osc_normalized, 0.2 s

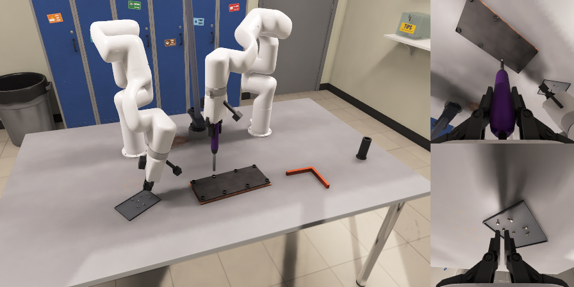R 400 -310 64, -9 -30 -95, 99 -10 -7, 7. L 378 -37 250, 0 0 -100, 64 -76 0, 30. Camera 1318 -363 816, -80 28 -54, 32 95 2

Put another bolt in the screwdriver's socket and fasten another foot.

[-0.018, -0.142, -0.031, -0.173, -0.036, -0.053, 0.81, 0.000, 0.000, 0.000, 0.000, 0.000, 0.000, 1.00]
